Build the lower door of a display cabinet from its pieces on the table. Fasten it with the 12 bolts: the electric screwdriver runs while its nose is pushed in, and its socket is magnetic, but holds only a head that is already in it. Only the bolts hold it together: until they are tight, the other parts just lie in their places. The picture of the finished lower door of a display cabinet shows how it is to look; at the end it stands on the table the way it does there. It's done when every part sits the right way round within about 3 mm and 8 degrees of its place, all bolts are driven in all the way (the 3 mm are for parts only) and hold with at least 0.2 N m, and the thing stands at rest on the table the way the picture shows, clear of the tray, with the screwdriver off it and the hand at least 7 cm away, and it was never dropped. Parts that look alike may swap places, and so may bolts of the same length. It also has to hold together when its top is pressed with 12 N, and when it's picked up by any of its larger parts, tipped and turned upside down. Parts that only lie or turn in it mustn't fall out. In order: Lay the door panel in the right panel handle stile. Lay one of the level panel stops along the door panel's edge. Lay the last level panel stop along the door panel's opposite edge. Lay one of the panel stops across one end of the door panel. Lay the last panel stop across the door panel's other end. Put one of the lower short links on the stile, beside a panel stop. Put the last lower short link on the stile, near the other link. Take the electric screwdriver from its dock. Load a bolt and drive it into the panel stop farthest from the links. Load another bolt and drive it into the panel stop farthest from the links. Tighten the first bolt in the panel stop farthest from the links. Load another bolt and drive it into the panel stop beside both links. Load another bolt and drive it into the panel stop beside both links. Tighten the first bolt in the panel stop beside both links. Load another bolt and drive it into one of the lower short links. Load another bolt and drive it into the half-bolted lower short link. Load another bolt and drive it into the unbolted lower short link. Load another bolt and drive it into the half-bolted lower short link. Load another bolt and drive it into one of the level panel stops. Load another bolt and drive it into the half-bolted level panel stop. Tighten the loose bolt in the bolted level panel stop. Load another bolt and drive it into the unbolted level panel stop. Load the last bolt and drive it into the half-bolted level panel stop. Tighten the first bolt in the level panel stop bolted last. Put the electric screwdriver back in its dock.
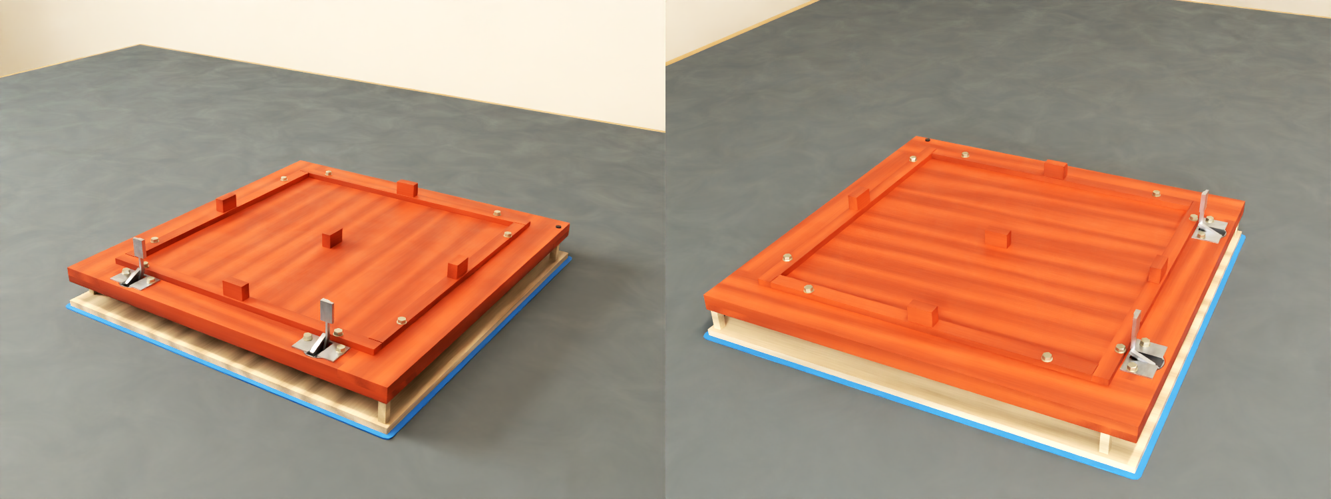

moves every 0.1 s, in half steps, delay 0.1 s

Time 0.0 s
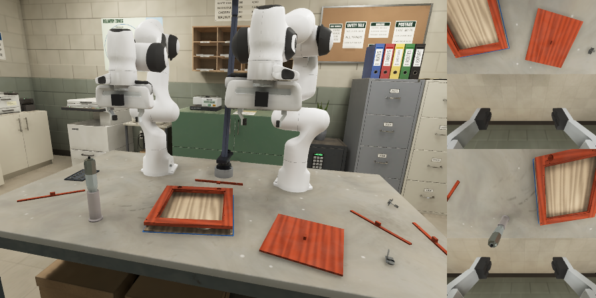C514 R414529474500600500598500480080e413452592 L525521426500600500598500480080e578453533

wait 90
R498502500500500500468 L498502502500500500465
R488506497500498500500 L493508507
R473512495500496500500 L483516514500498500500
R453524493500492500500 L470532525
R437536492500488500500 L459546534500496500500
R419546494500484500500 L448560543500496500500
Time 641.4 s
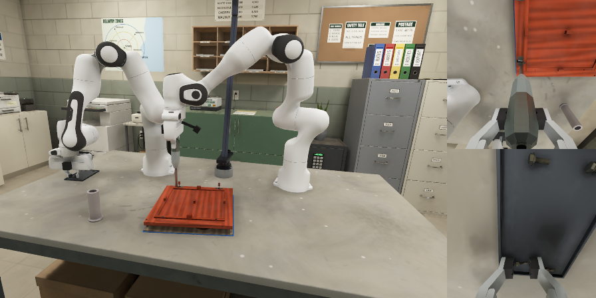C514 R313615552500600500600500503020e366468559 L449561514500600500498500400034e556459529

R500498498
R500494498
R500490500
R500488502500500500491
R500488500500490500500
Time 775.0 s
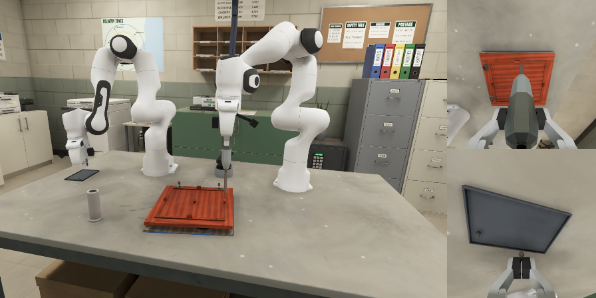C514 R322604563514599508487494599002e375459590 L503546477499600500498500400034e578452560

R499458428526552483500 L503522590
R505460429528552483500e482508482 L502530576
R509462429531550485500 L502534556
R511464429533548487500 L502532536
R515464428537548486500 L502524518
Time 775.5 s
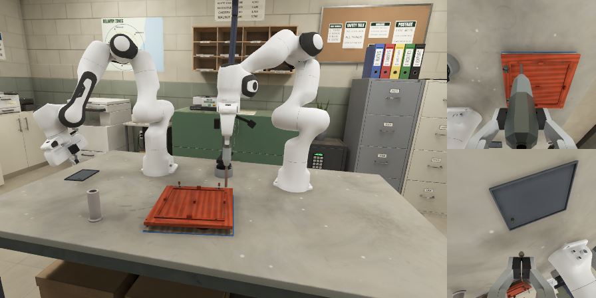C514 R323593544536591520532468589002e372460583 L503552499500600500498500400034e585455574

R521464432539548488500 L501514506
R525464433539546490500 L498504500
R530466435541544490500
R534468436545542489500 L500498500
R538470438547540491500
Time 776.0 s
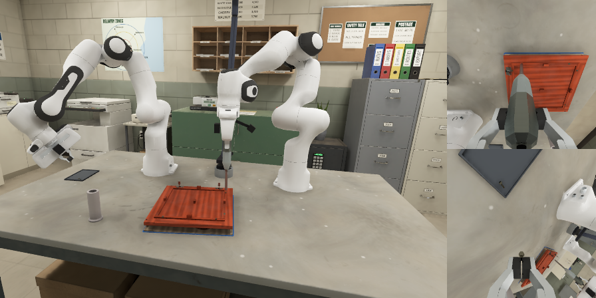C514 R329583526555578531560438550002e365465576 L503556501500600500498500400034e585455573

R542470440548536493500
R544470441550536495500e471530467
R547470443552534497500
R549472445554532495500
R555472448554528497500
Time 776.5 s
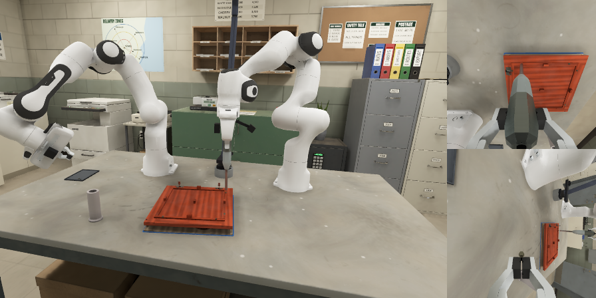C514 R341574510571558540565424495002e358471567 L503556501500600500498500400034e585455573

R558474454556526496500
R562474456556524498500
R562478460558522498500
R567478463560518498500
R569480469560516500500
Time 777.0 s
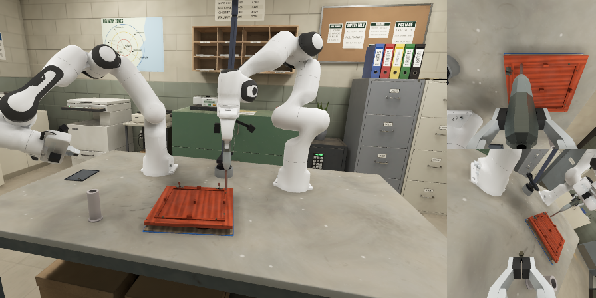C514 R357567497582535546557441443002e356477556 L503556501500600500498500400034e585455573

R574482473560514500500e501516472
R576484478560510500500
R571486485556508500500
R561488490548506501500
R542492494536504500500
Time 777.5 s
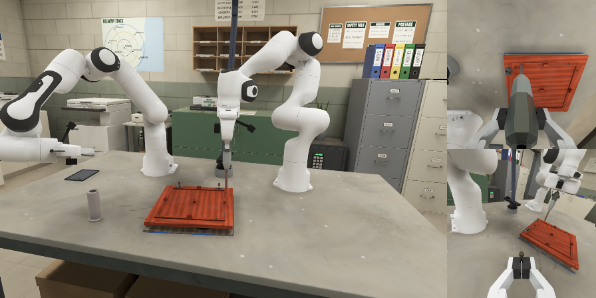C514 R377561490587509549550483415002e358480548 L503556501500600500498500400034e585455573

R528496497524502500500
R514500501512502499500
hold
R500500500
hold
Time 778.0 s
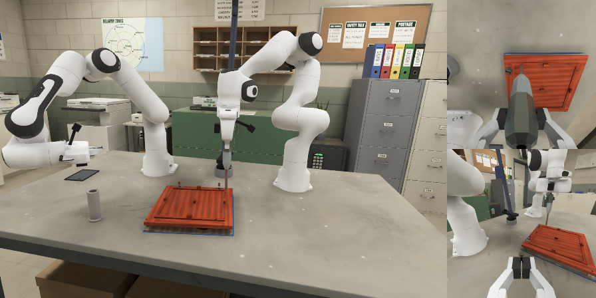C514 R383560490588500548548500412002e359481545 L503556501500600500498500400034e585455573

hold
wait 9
L500500500
L500504500
L498508498
L498508498
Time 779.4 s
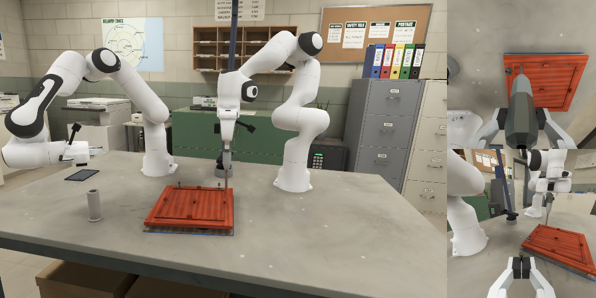C514 R383560490588500548548500412002e359481545 L503557501500600500498500400034e585455573

L500506500
L500504500
L500506500
L500508500
L500512500
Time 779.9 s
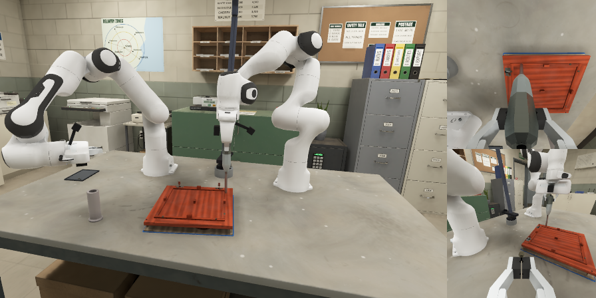C514 R383560490588500548548500412002e359481545 L503558501500600500498500400034e584454571

L502512500
L502510500
hold
L500506502
hold
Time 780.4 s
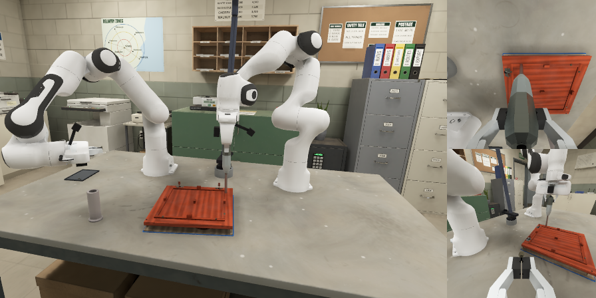C514 R383560490588500548548500412002e359481545 L503560501500600500498500400034e583454570

hold
hold
hold
hold
hold
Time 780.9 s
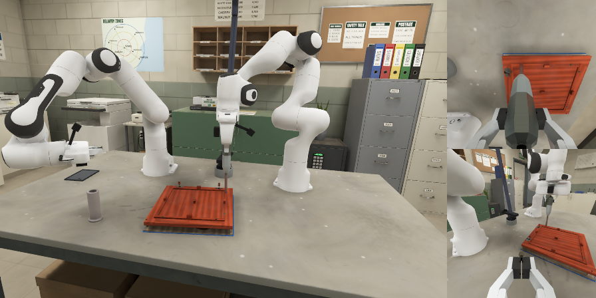C514 R383560490588500548548500412002e359481545 L503560501500600500498500400034e583454570

hold
hold
hold
L502508500
L502512500
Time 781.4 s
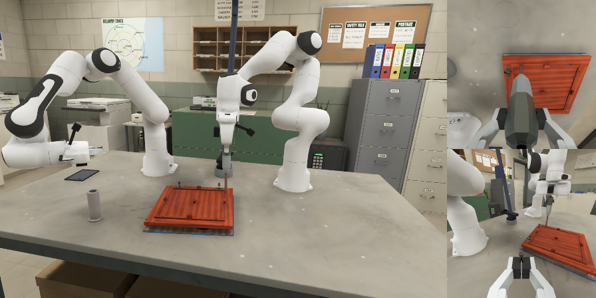C514 R383560490588500548548500412002e359481545 L503560501500600500498500400034e583454570

L500516502
L500512502
hold
L502512502
hold
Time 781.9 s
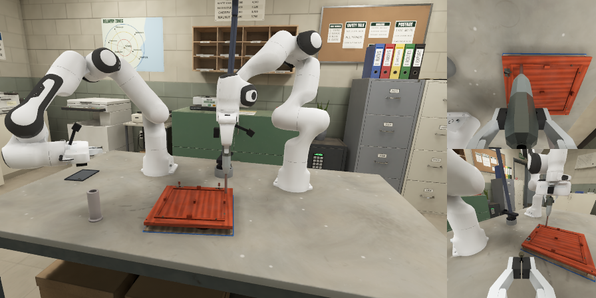C514 R383560490588500548548500412002e359481545 L503560501500600500498500400034e583454570

L502514502
hold
hold
hold
hold
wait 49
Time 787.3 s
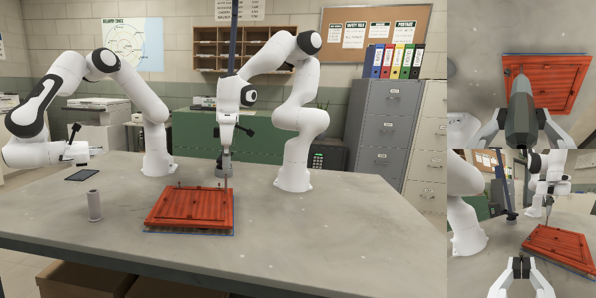C514 R383560490588500548548500412002e359481545 L503560501500600500498500400034e583454569

hold
hold
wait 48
R508500497500502500500 L502510502
R520498496500508500500 L502504502
R541500492500516500500 L500492502e499504512
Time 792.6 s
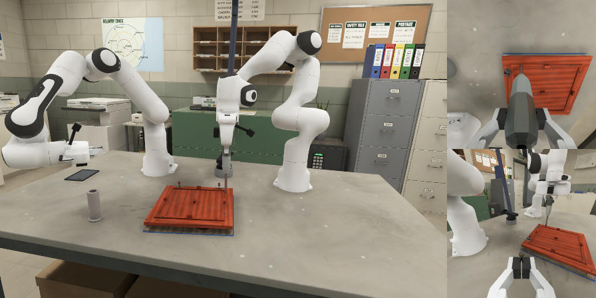C514 R384560490588500547547500412002e359481545 L503560501500600500498500400034e583454569

R563504488500524500500 L498478500
R583508482500530500500 L488462497
R592512479500536502500 L475442490
R596518478500538502500e536464517 L456430484
R598522478500540502500 L444426481
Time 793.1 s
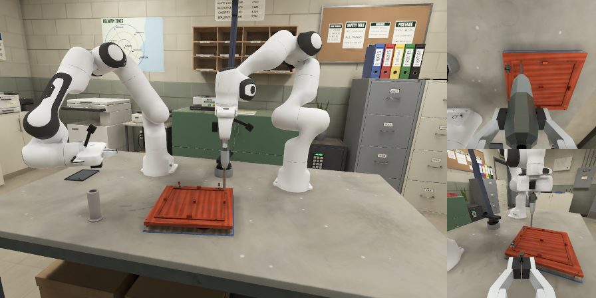C514 R401562486596499527527500404002e366473548 L500553500500600500498500400034e583455572

R598518478500540500500 L434426478
R600510478500538502500 L427428475
R593500481500536502500 L423432472
R585490482500532502500 L421434472
R569486485500524502500 L417438472
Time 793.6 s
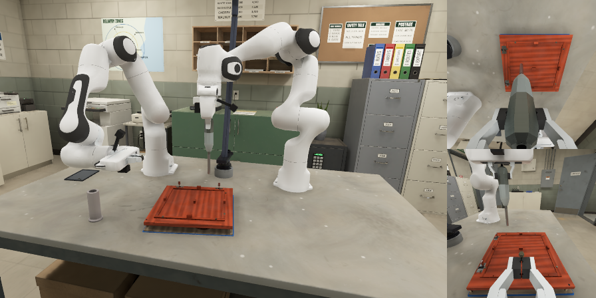C514 R427565480600499494494500400002e377466550 L483534494501600500498500400034e577453562

R553482491500516502500 L415440472
R532482495500510500500 L415442470
R518486496 L414442468
R508492497 L410446469
L409450471
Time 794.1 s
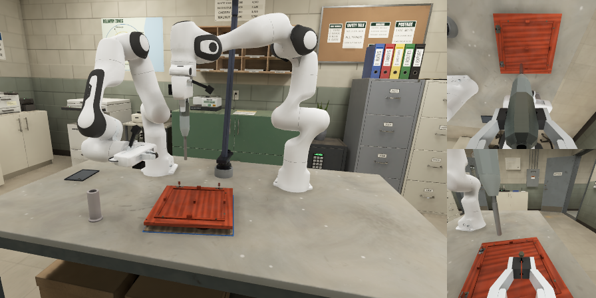C514 R439561478598500480480500402002e388460553 L461518486501600500498500400034e568454540

R500500500 L417456472
L427462473
L444472479
L462484486
L481492494
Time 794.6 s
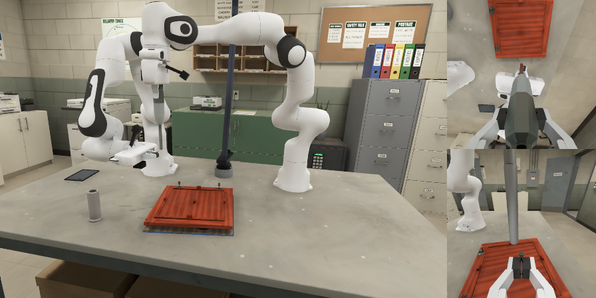C514 R440561478598500480480500402002e388460553 L441508479501600500498500400034e553464519

hold
hold
hold
L500496500
hold
hold
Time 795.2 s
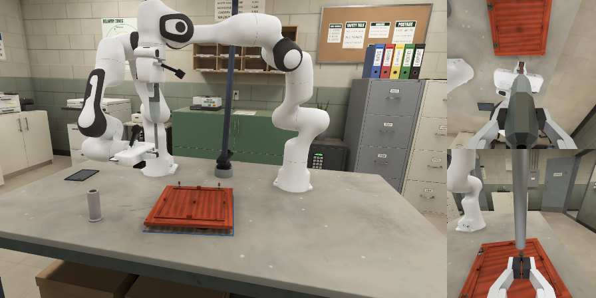C514 R440561478598500480480500402002e388460553 L438507478500600500498500400034e551465517

hold
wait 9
R500496500500500500509
R502490502
R502488502
R500488500500500500509
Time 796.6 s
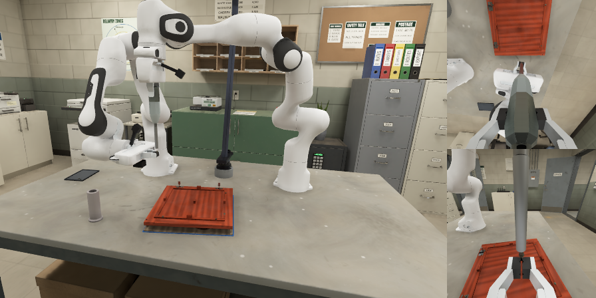C514 R440559478598500480480500402002e389459554 L438507478500600500498500400034e551466517

R500490500
R500492500
R500494500
R500494500
hold
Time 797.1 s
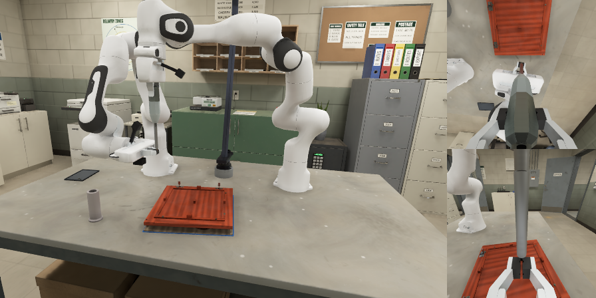C514 R440557478598500480480500402003e392458556 L438507478500600500498500400034e551465517

R500496500500500500509
R500496500
hold
hold
hold
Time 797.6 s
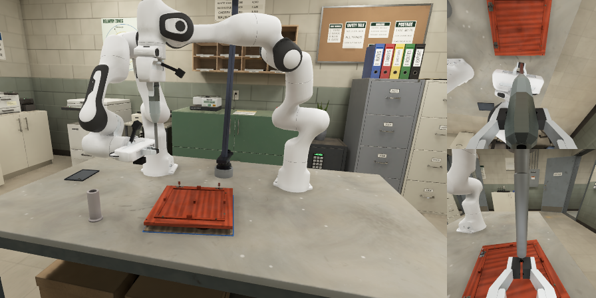C514 R440557478598500480480500402003e392458556 L438507478500600500498500400034e551466517

L500502500
hold
hold
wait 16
L500502500500516500500
L500502502500544500500
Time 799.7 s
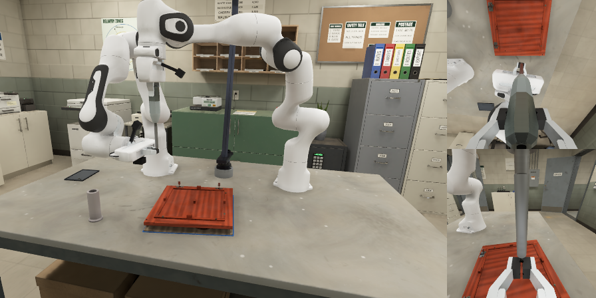C514 R440557478598500480480500402003e392458556 L438507478500600500498500400034e551466517

L500502502500566500500
L500502502500576500500
L500502500500536500500
L500502498500466502500
L500502498500414502500
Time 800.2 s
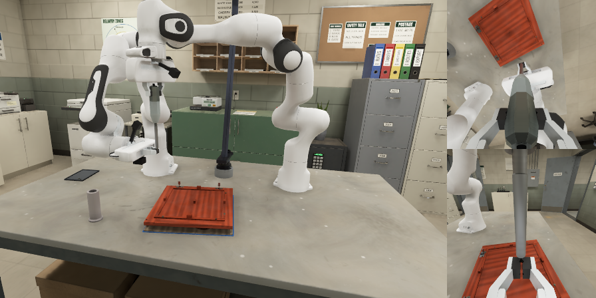C514 R440557478598501480480500402003e392458556 L438507478500600500453500412034e551466516

L500502498500396500500
L500502498500398500500
L500502498500408500500
L500502500500454500500
L500502500500520498500
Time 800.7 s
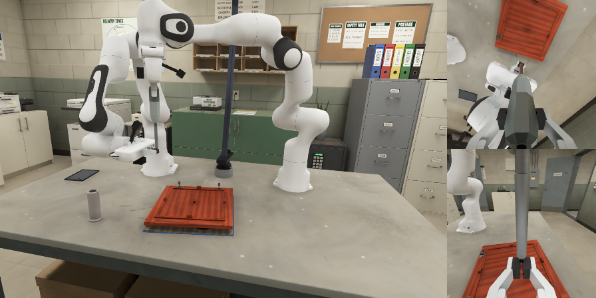C514 R440557478598500480480500402003e392458556 L439507478500600500536500407034e551465518

L500502500500560500500
L500502500500568500500e505504487
L500500502498550500500
L500502500500524500500
L500502500500506500500
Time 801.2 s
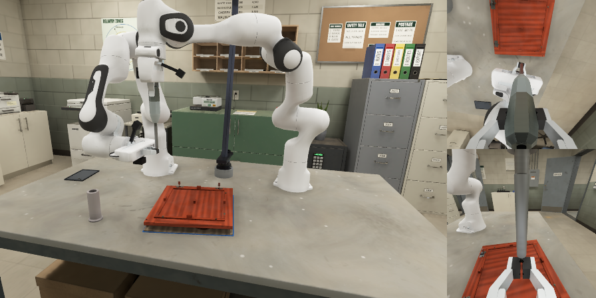C514 R440557478598500480480500402003e392458556 L439507478500600500500500400034e551466517

hold
hold
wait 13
R500500500
R500504500
R500510500
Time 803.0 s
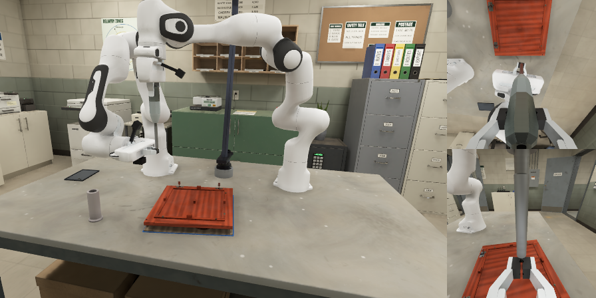C514 R440557478598500480480500402003e392458556 L439507478500600500498500400034e551466517

R502516502
R500516502
R500510500500500500500
R500504500
hold
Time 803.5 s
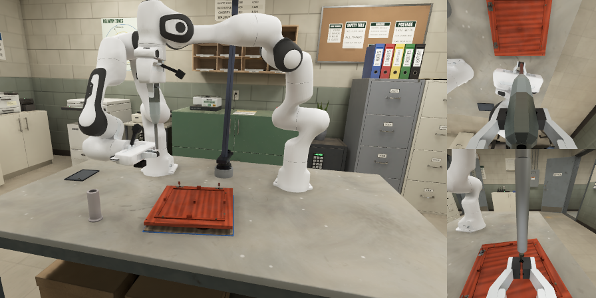C514 R440560478598500480480500402003e389459554 L439508478500600500498500400034e551466517

hold
hold
hold
R500502500
hold
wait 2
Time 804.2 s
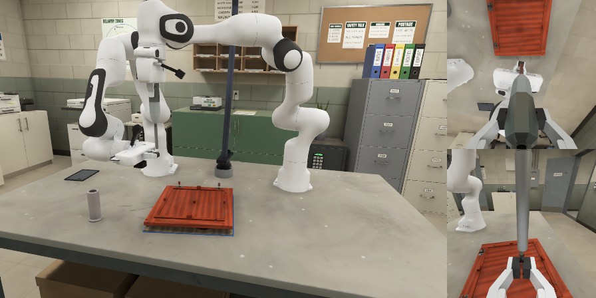C514 R440560478598500480480500402003e389460554 L439507478500600500497500400034e551466517

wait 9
R498498500
R498492500
R496488500
R498488500
R498492500
R500494500
